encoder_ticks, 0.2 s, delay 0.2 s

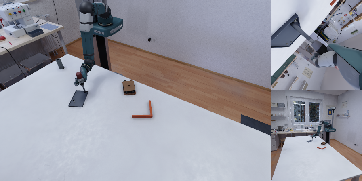R joints 71 66 98 -75 -86, 253 -667 130, -31 -95 -1, 95 -31 7, 0, tips 35 65 102, 20 40 64, 5 40 64. Torso joints 641. Base. Camera 942 -1101 780, -31 63 -71, 89 46 2
2858,2794,3162,1190,1067,0,35,65,102,20,40,64,5,40,64,641,0,0,2048

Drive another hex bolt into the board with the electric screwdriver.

2859,2782,3173,1193,1063,0,34,66,102,22,49,58,5,46,60,641,0,0,2048
